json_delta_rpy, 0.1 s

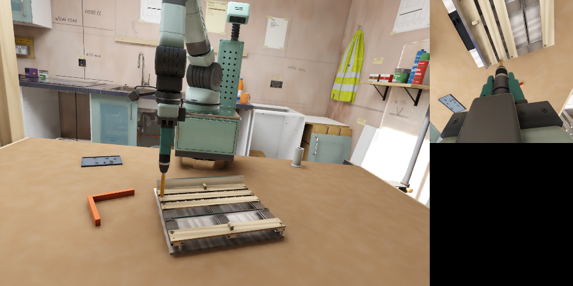R 405 -123 947, -1 -1 -100, 99 14 -1, 31. Camera 1062 -43 1160, -96 8 -27, 5 99 11

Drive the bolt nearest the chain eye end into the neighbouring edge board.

{"arm": {"position": {"x": -0.1, "y": 0.1, "z": -0.7}, "grip": 0.00}}
